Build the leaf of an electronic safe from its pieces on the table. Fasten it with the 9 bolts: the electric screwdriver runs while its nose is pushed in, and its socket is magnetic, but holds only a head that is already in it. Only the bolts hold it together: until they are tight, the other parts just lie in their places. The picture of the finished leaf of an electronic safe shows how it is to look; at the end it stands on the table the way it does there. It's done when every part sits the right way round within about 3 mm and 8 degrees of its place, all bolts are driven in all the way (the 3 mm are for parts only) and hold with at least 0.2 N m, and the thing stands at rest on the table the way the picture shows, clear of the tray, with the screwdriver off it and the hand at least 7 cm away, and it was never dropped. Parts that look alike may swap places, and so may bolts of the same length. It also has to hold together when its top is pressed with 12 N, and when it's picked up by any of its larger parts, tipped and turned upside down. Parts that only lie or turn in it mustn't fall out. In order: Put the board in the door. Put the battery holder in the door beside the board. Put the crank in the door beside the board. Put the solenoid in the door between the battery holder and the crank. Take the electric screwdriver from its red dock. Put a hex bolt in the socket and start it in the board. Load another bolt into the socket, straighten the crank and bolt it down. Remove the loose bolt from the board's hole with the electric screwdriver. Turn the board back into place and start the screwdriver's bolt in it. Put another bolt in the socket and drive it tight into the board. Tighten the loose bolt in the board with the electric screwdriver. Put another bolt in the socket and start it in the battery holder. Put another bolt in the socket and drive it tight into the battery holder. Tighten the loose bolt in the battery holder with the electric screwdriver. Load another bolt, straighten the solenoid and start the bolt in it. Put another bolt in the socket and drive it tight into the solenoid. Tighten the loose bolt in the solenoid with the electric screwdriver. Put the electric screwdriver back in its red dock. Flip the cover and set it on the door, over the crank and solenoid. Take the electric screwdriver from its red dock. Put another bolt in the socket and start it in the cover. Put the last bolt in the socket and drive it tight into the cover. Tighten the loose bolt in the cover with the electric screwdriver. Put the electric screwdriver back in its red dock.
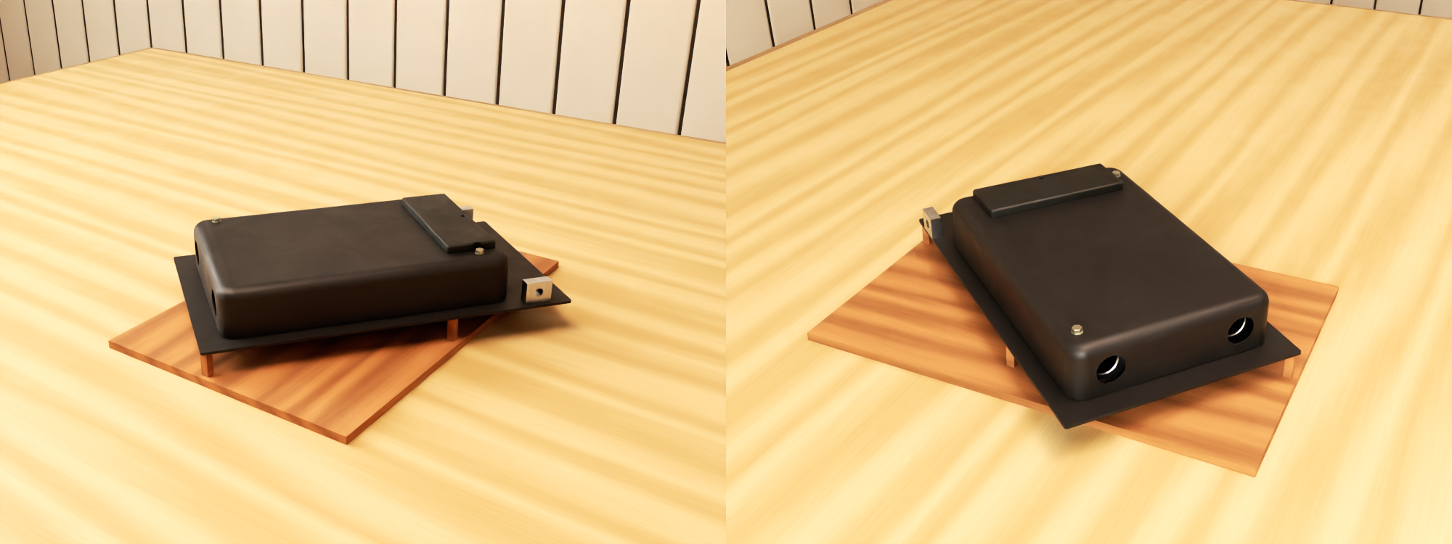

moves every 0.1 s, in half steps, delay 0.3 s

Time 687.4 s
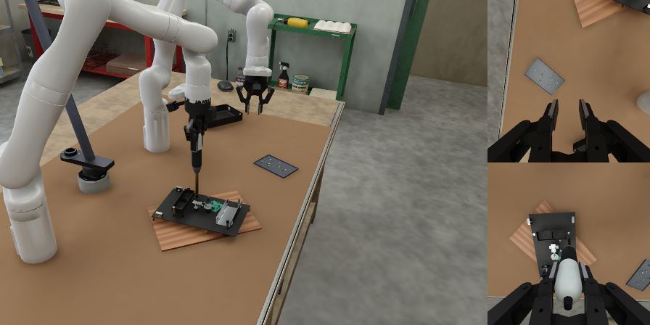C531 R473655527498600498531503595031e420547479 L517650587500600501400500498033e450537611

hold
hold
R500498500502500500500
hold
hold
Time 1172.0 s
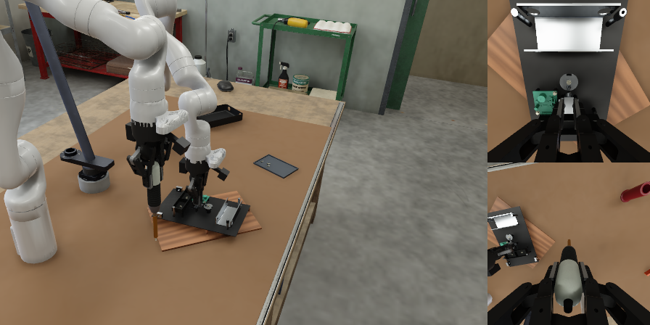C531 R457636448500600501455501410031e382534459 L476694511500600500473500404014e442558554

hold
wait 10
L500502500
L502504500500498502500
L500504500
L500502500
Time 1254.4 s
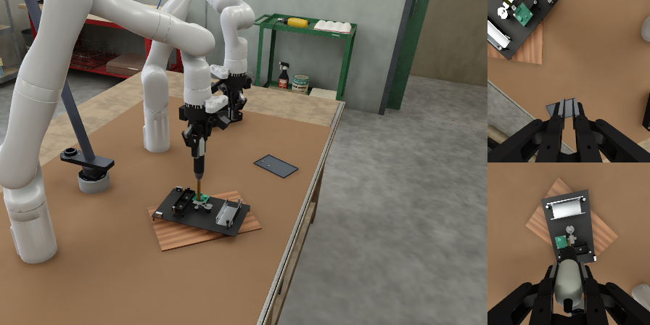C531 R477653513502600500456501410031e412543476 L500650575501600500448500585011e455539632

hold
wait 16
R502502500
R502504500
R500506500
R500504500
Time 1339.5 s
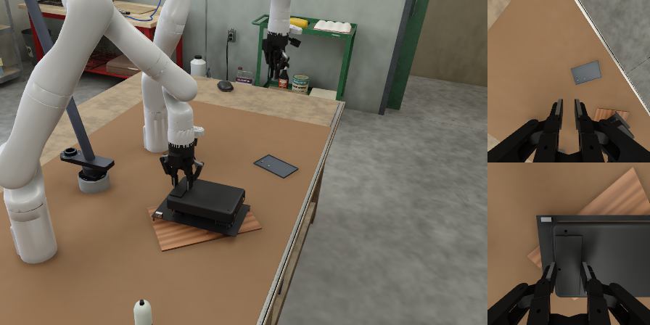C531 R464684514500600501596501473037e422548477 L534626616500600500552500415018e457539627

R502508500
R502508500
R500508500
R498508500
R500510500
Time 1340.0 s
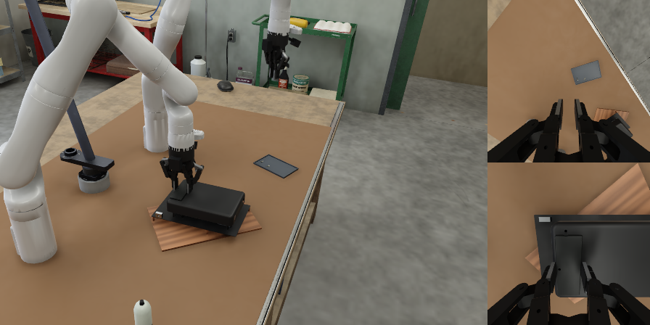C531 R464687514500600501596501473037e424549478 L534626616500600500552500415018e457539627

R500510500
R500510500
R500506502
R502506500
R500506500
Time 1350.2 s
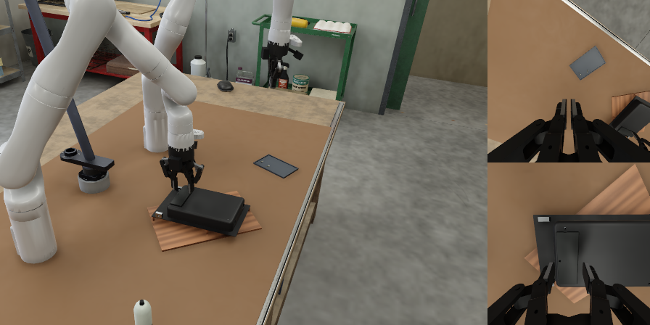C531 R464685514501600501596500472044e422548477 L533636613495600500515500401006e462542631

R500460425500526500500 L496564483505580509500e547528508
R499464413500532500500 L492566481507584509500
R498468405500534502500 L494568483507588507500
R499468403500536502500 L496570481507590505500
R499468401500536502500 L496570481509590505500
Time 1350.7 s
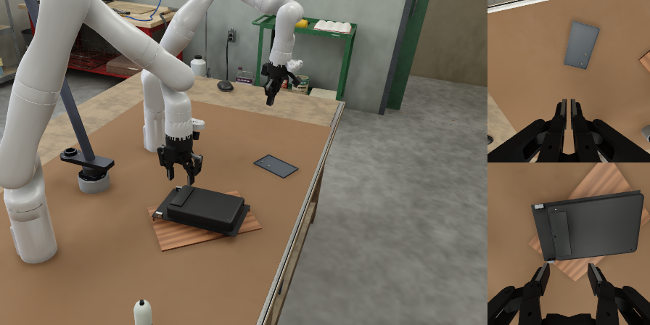C531 R464672502501600501591500459059e411542469 L532652610488599508447500415006e476549638

R501466401500536500500 L497570479512588504500e538526485
R501468401500536500500 L496570481512588500500
R499470401500536502500 L496570481512588498500
R501470399498536502500 L496568481510584497500e524518485
R501468399498536500500 L498566482508576497500
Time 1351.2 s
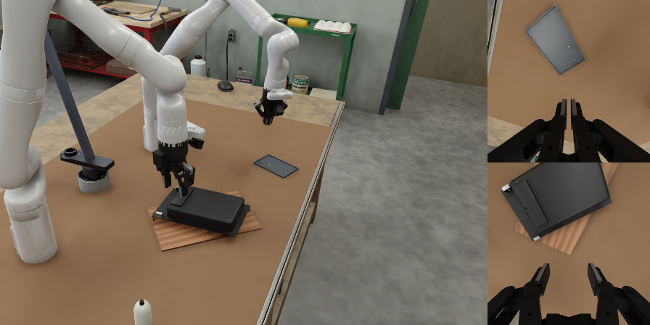C531 R464663477501600501573500432059e401538461 L532670605495597524402500479006e487556636

R501468401500536500500 L500560488507558495500
R501470401500536500500 L497556492504540497500
R499470399500536502500 L498552498502520498500
R499470399500536502500 L500548500
R501470399500536502500 L500542502
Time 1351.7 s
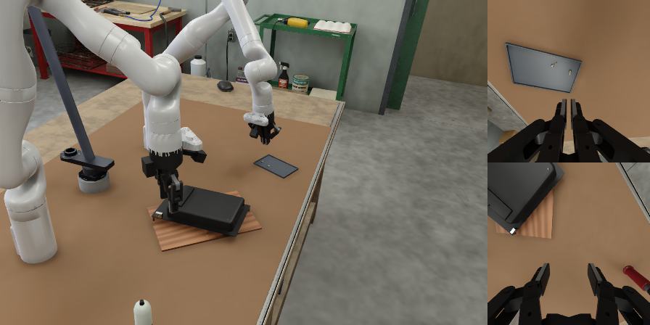C531 R464655451501600501547500412059e395536457 L531688600516594529412500548006e495562632

R501470401500536502500 L500534500498500498500e521522497
R501468401498536500500 L500524502
R501470401498536500500 L500516502
R501470401500536500500
R499470399500536502500
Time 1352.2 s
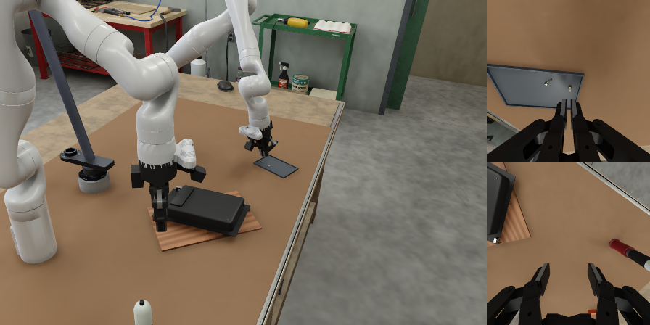C531 R465647425500600501516501401059e397537452 L531700599519594529417500556006e501568629

R499466399500536500500
R501470399500534500500
R501472401500534500500
R502480409500532502500 L500500500
R498492423500528500500
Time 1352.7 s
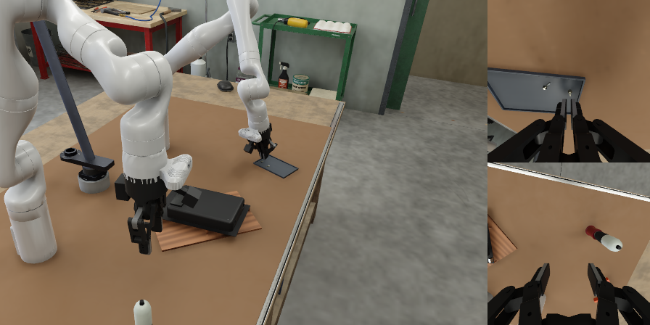C531 R465638399500600500483500401059e403540445 L531702600520594528417501556006e502569629

R499510445500520500500
R500532468500512500500
R502546486500506500500
R501550494
R502544500
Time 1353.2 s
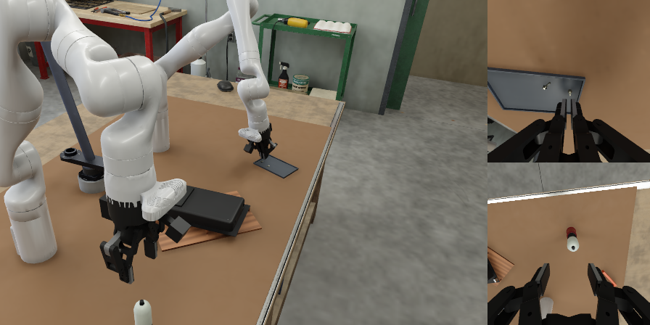C531 R465634377500600500458501409059e412546434 L531702600520594528417501556006e502569629

R502530502
R502518502
R500508502
hold
hold
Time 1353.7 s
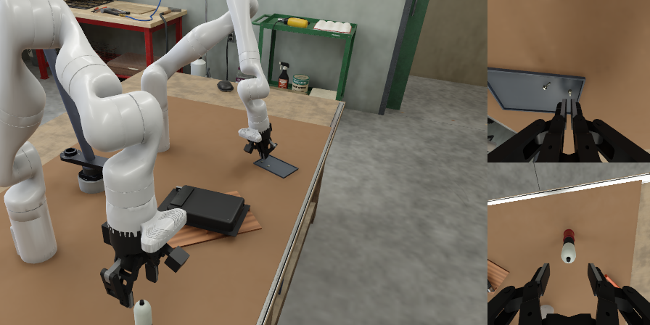C531 R465645375500600501455501411059e414547432 L531702600520594528417501556006e502569629

hold
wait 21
R500500500500500500488
R500504500
R500512500
R500524498
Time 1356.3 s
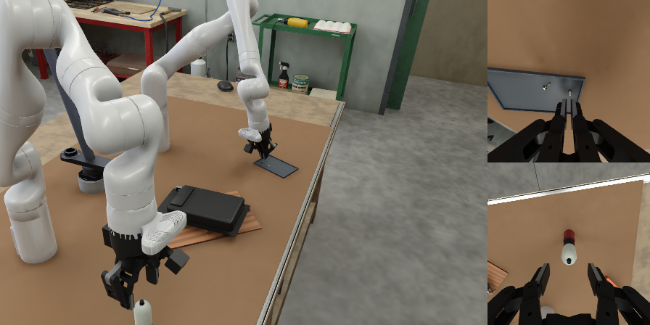C531 R465646375500600500455501410059e414547432 L531702600520594528417501556006e502569629

R500534498
R500544500
R500550500
R500550500
R500542500498500500500
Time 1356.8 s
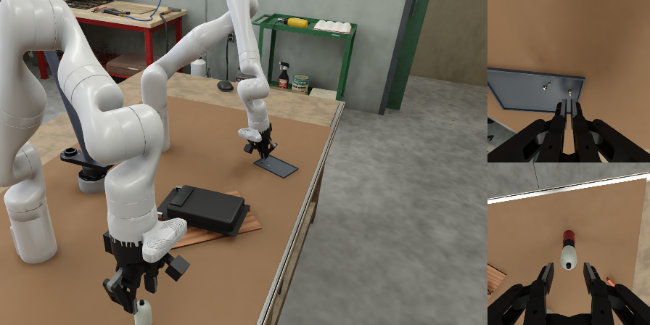C531 R465651375500600501455501410047e415548432 L531702600520594528417501556006e502569629

R500532500
R500522500e514506502
R500512500
R502506500
hold
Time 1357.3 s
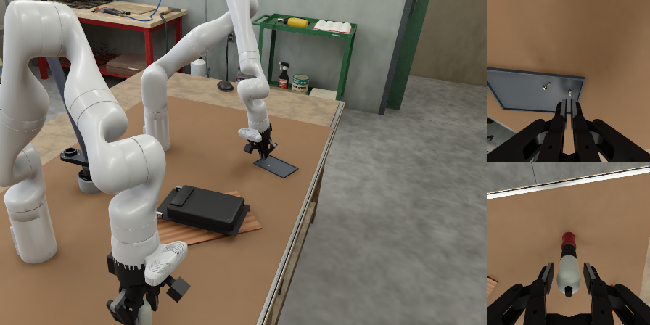C531 R465662375500600500456500410047e418550430 L531702600520594528417501556006e502569629

hold
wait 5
R498500500500500502460
R500500500500500502460
R500500500500500500460
R500502500500500500490
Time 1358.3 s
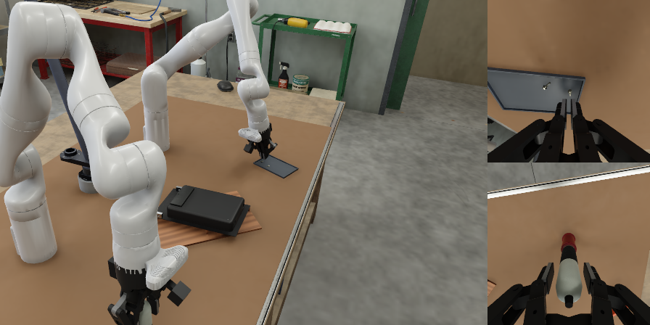C531 R465664375500600500456500410047e419551430 L531702600520594528417501556006e502569629

R500502500500500500490
R500502500500500500490
hold
hold
hold
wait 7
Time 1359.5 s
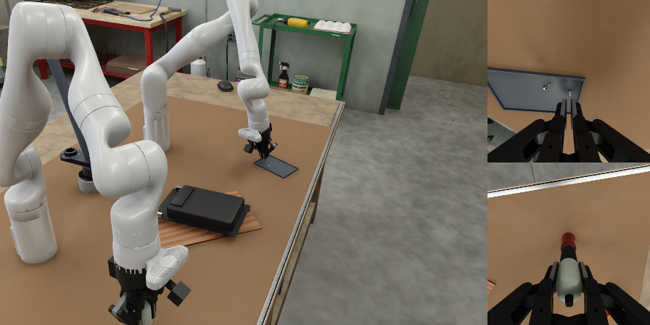C531 R465664375499600500455500410031e420551430 L531702600520594528417501556006e502569629

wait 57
L500504502500496500500
L499510504500494500500
L500512502
L500512500
L500508498
L498506500
L500504500
L500504500
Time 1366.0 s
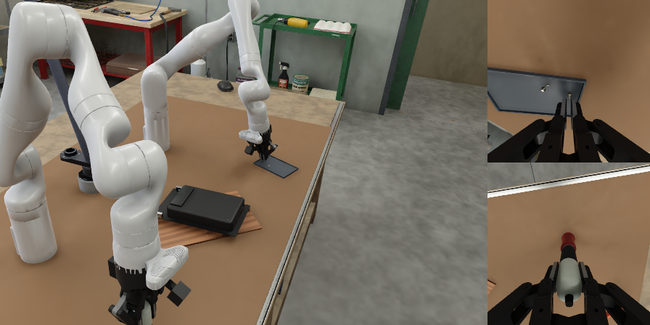C531 R465664375499600500455500410031e420551430 L531704600519594529415501553006e504570628

L500504500
L500504500
L500506500
R500500500 L500500500
hold
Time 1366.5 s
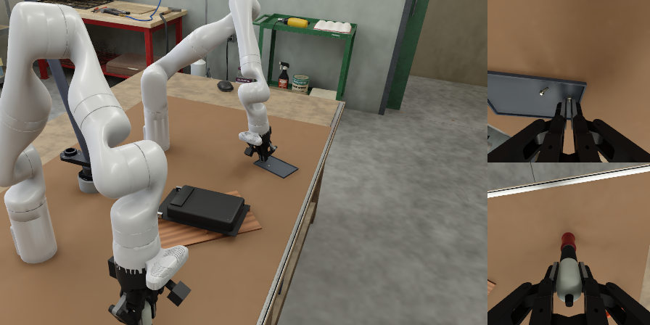C531 R465664375499600500455499410031e420551430 L531705600519594529416501553006e504571628

hold
hold
hold
hold
hold
hold
L500500500500500500494
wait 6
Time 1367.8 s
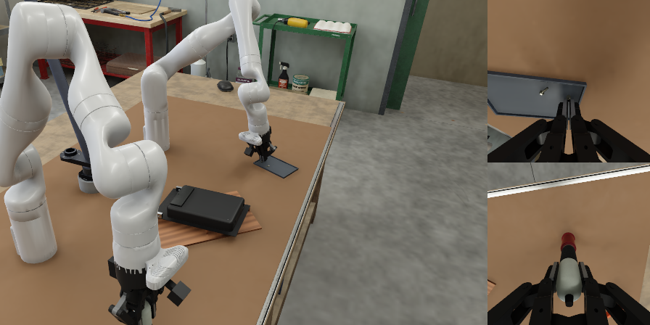C531 R465664375500600500455499410031e420551430 L531705600519594529416501554002e504571628

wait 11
R500498500 L500498500
R500496500 L500494500
R500486500 L500486500
R500472500 L500472500
R500454498 L498458498500500502500
R500436498 L495446489497500508500
R500422498 L488446480492502515500
R500414500 L480454465487506522500
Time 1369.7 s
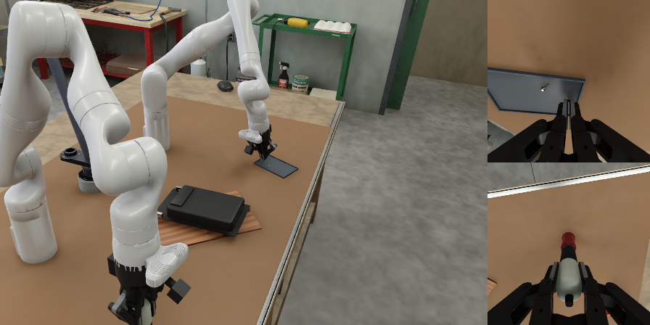C531 R465662375499600500455499410031e419550431 L531702600519594529416501554002e502569628

R500412502 L472466454482510530500e506516545
R501412506 L467476443479510538500
R502420516 L463482441474510541500
R505436537 L460484434472512541500
R508456558 L460484434471512538500
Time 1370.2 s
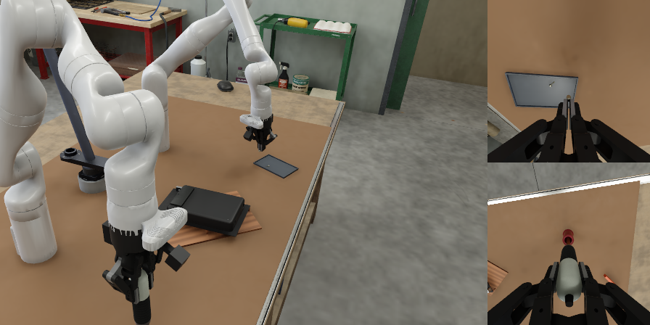C531 R465642375500600500455499410031e414547434 L527690593507598520419494558002e497565636

R512476580 L460484434469512538500
R510490592500500500500 L462482436467512538500
R513496601 L460482436467512538500e547584526
R512498605 L460482436467512538500
R514498607 L460484436465510536500
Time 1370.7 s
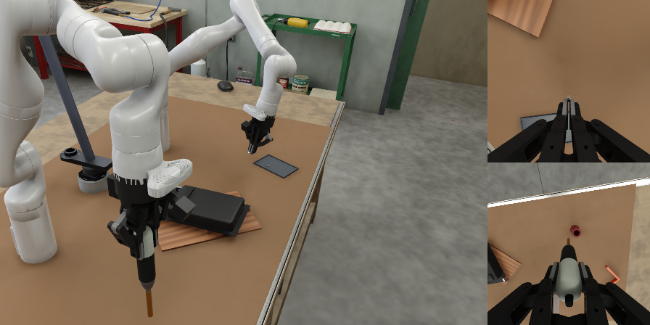C531 R466628387500600500455499411031e409543441 L517685577475597496429484569002e506578645

R512498607 L460482434463508533500
R512498605 L460482436463508533500
R511498602 L460482438464508531500
R510498604 L460486440464506529500
R512498605 L459494444469504524500
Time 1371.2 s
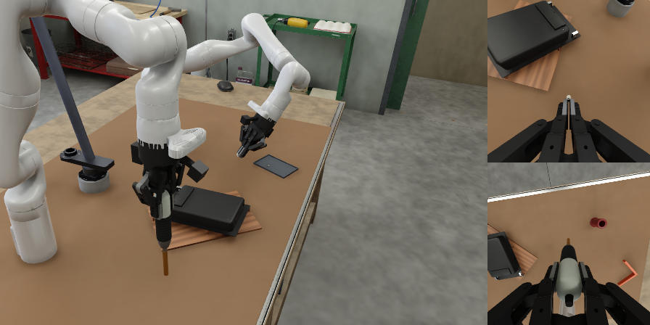C531 R470628414500600499455500410031e401538452 L508680560446579473441487580002e516598650

R514498605502500500500 L456506450478502517500
R514498605 L453516457487502510500
R512498605 L456522468493500505500e509536495
R512498605 L463524477
R512498605 L472518484
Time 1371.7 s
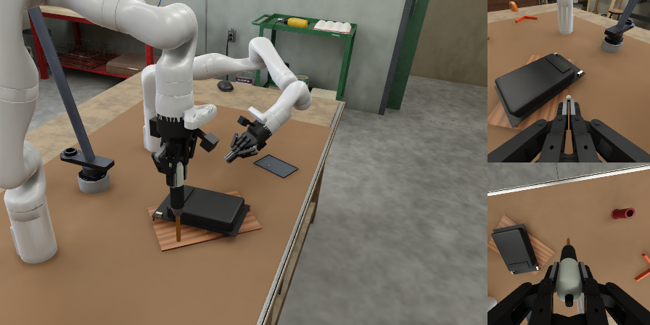C531 R472628441500600500455500411031e397537459 L497677545428555457448498585002e523619650

R512498605 L481512489
R512498605 L491508495
R514498605
R512500605
R512498605
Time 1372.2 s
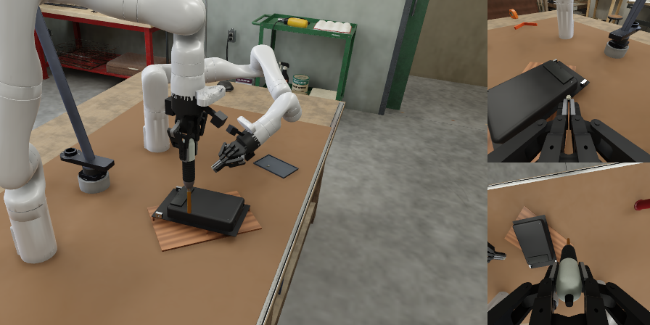C531 R475628469500600500455500411031e398537464 L488682539427552456448499585002e524625648

R513498603
R513500603 L500500500
R511500602
R510498604500500498500
R511498602
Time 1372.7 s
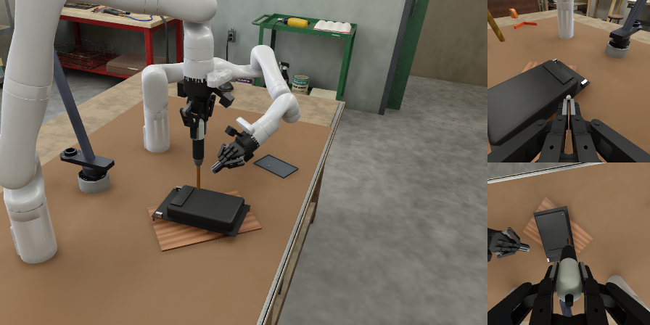C531 R479627496500600500455500411031e404539472 L488683539427552456448499585002e524625648

R511500600
R512504592
R510510578
R507514555
R503516535
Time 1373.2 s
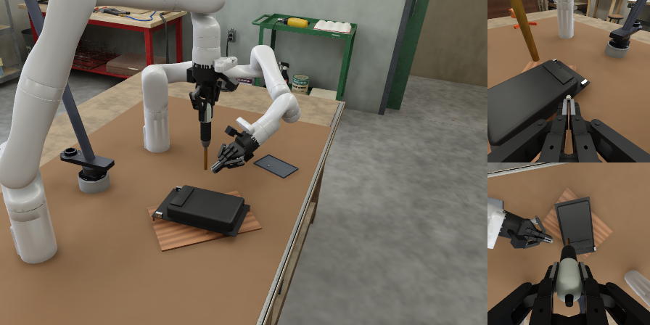C531 R481627523501600500455500411031e413544483 L488683539427552456448499585002e524625648

R502516516
R501512506
R500508500
R500504500
hold
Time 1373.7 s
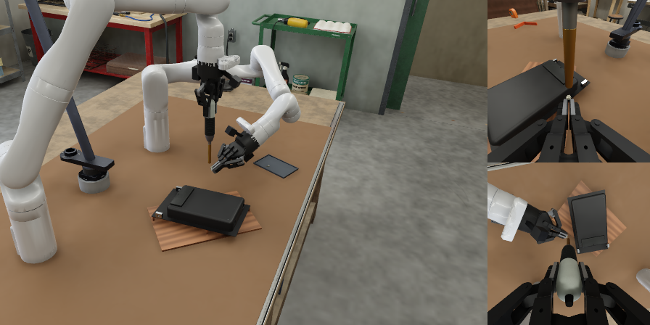C531 R482631536500600500455500411031e418549491 L488683539427552456448499585002e524625648

R500500500
hold
hold
hold
hold
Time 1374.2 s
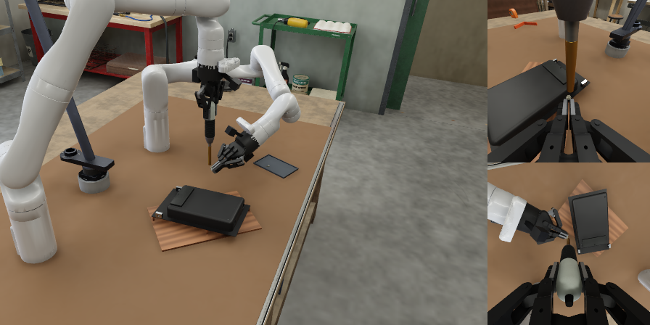C531 R483633536501600500455500411031e418549491 L488683539427552456448499585002e524625648

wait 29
R502500500
R506502501
R508504501
R508504501
R506504501
hold
R500502500
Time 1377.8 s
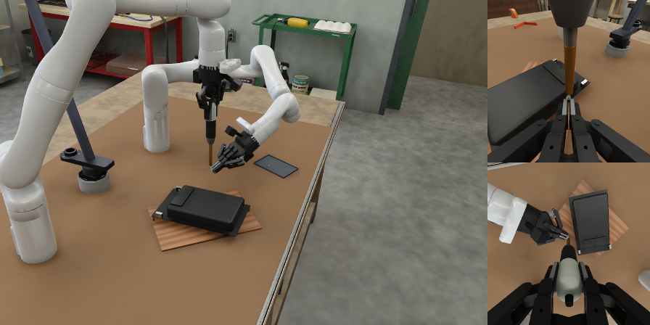C531 R483634536500600500455500411031e419550491 L488683539427552456448499585002e524625648

hold
R500502500
hold
R500502500
R500502500 L500498500
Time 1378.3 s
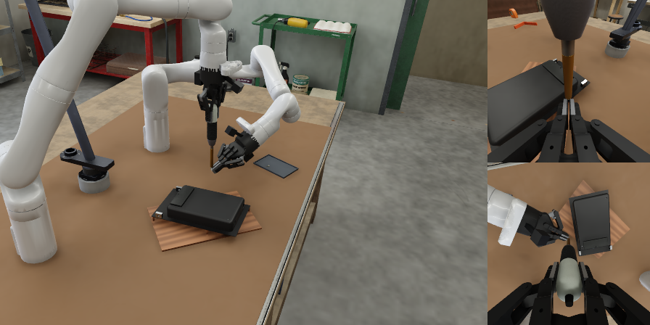C531 R484635536500600500455500411031e420550491 L488683539427552456448499585002e524625648

R500504500
hold
R500498500 L500498500
hold
hold
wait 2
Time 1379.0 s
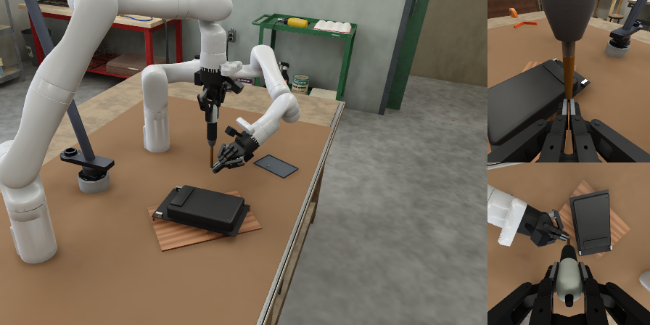C531 R484635536500600500455500411031e420550491 L488683539427552456448499585002e524625648

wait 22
R500500500500504500500
R498500500500516500500
R498498500500528500500
R498498500500536500500
R500500502500536500500
R500500500500536500500
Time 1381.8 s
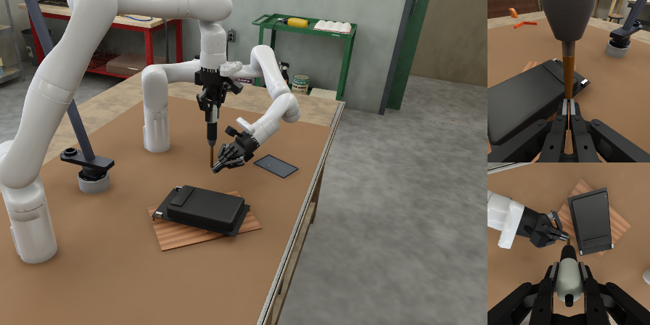C531 R484635536501600501448501414031e420550492 L488683539427552456448499585002e524625648

R500498500500536500500
R500498500500536500500
R500500502500536500500
R500500502500536500500
R500500500500536500500
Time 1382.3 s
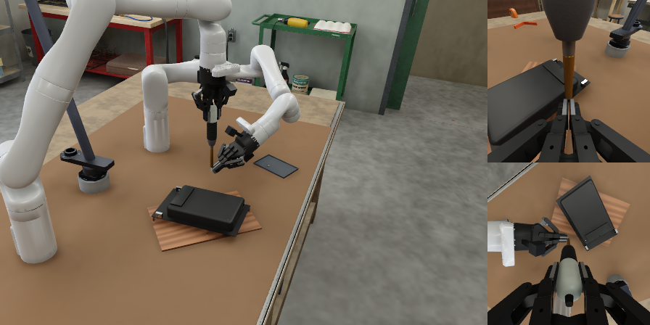C531 R484635536501600501423501436031e418550493 L488683539427552456448499585002e524625648

R500498500500536500500
R500498500500536500500
R502498500500536500500
R502498500500536500500
R500498502500536500500
